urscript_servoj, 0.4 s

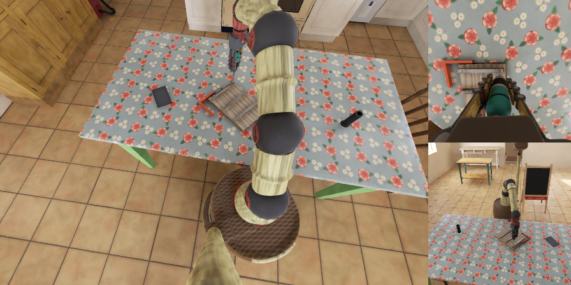R joints 15 37 18 61 0 65 -40, 741 -188 937, -1 0 -100, 43 -90 -1, 34. Torso joints 155. Base. Camera 37 170 1623, 38 -13 -92, -31 -95 0
servoj([0.2607, 0.6487, 0.3076, 1.0560, 0.0062, 1.1401, -0.7037])
rq_move(190)
set_torso([0.155])
set_base([0.000, 0.000, 0.0000])

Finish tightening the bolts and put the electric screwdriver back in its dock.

servoj([0.2622, 0.6483, 0.3115, 1.0603, 0.0054, 1.1323, -0.7047])
rq_move(254)
